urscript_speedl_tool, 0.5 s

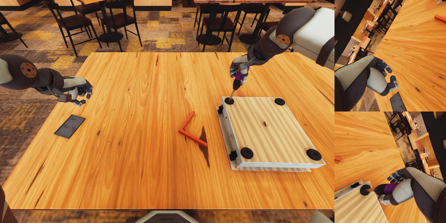R 273 357 465, 16 99 -5, -25 9 96, 44, tips 12 11 104, 17 68 105, 3 68 105, -10 68 102. L -269 352 340, 0 100 0, -26 0 -97, 4, tips 14 -28 90, 15 -51 92, 5 -36 62, -8 -34 56. Base. Head 0 50. Camera 556, 0 77 64, 100 0 0

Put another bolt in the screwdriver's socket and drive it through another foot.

speedl(in_tool([-0.001, -0.003, 0.025, 0.00, -0.05, 0.00]), a=5) # right
rq_move(113) # right
set_thumb([0.000, 0.000, 0.000]) # right
set_index([0.000, 0.000, 0.000]) # right
set_middle([0.000, 0.000, 0.000]) # right
set_ring([0.000, 0.000, 0.000]) # right
speedl(in_tool([0.000, 0.000, 0.000, 0.00, 0.00, 0.00]), a=5) # left
rq_move(243) # left
set_thumb([0.000, 0.000, 0.000]) # left
set_index([0.000, 0.000, 0.000]) # left
set_middle([0.000, 0.000, 0.000]) # left
set_ring([0.000, 0.000, 0.000]) # left
set_base([0.000, 0.000, 0.000])
set_head([0.00, 0.00])
